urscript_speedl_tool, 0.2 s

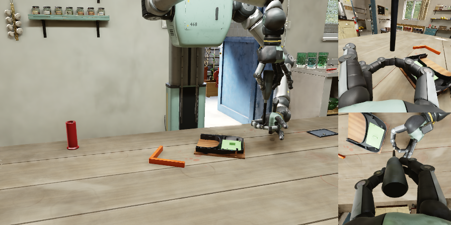R 367 181 1055, 1 100 1, 96 -1 27, 27, tips 0 -23 144, 23 18 146, 0 22 146, -23 78 145. L 362 351 1073, -63 0 -78, -78 0 63, 0, tips 0 8 128, 23 -89 140, 0 -5 130, -23 -79 144. Base. Camera 1211, 0 26 97, 100 0 0

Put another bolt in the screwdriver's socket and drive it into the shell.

speedl(in_tool([0.000, 0.000, 0.000, 0.00, 0.00, 0.00]), a=5) # right
rq_move(232) # right
set_thumb([0.000, 0.000, 0.000]) # right
set_index([0.000, 0.000, 0.000]) # right
set_middle([0.000, 0.000, 0.000]) # right
set_ring([0.000, 0.000, 0.000]) # right
speedl(in_tool([0.000, 0.000, 0.000, 0.00, 0.00, 0.00]), a=5) # left
rq_move(255) # left
set_thumb([0.000, 0.000, 0.000]) # left
set_index([0.000, 0.000, 0.000]) # left
set_middle([0.000, 0.000, 0.000]) # left
set_ring([0.000, 0.000, 0.000]) # left
set_base([0.000, 0.000, 0.00])
